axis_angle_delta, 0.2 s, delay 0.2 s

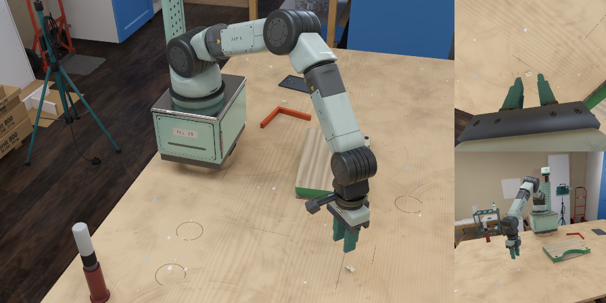R 490 -350 861, 0 0 -100, -70 71 0, 31. Camera 557 -1236 1749, -30 76 -58, 94 34 -5

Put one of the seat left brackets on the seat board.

position: 1.9 1.0 -3.2; rotation: 0.00 -0.05 1.00 5.6
